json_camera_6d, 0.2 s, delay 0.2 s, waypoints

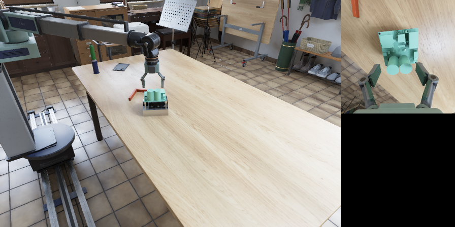R -91 -142 1135, 0 83 56, 100 -2 3, 84. Base. Camera 1428, 1 -84 -55
{"arm": {"position": [-0.091, -0.142, 1.135], "rotation": [-0.036, -0.557, 0.830, 0.999, -0.023, 0.028], "gripper": 0.084}, "base": [0.000, 0.000, 0.000]}

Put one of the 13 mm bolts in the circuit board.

{"arm": {"position": [-0.104, -0.188, 1.173], "rotation": [0.252, -0.606, 0.754, 0.967, 0.141, -0.210], "gripper": 0.047}, "base": [0.000, 0.000, 0.000]}
